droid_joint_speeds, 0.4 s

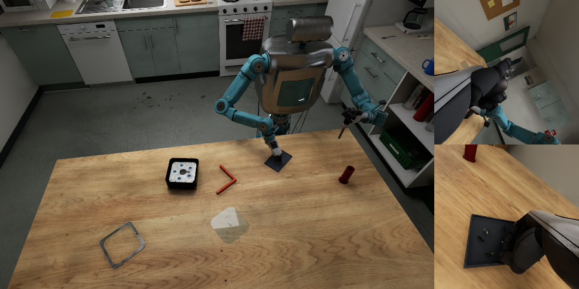R joints 26 45 -40 119 27 -65 48, 459 -182 761, -5 18 -98, 99 12 -3, 0, tips 18 41 105, 19 53 107, 7 45 64. L joints 41 30 -21 96 134 -67 36, 451 90 1095, -62 -71 33, -74 67 7, 0, tips 66 -95 79, 21 -31 70, 5 -32 60. Torso joints 251. Base. Camera 1306 -629 1902, -66 8 -75, 15 99 -3

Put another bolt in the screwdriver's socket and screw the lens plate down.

[0.07, 0.03, 0.04, 0.12, 0.08, -0.14, 0.02, 1.00, 0.000, 0.000, 0.000, 0.000, 0.000, 0.000, 0.000, 0.000, 0.000, 0.00, 0.00, 0.00, 0.00, 0.00, 0.00, 0.00, 1.00, 0.000, 0.000, 0.000, 0.000, 0.000, 0.000, 0.000, 0.000, 0.000, 0.000, 0.000, 0.000, 0.000]
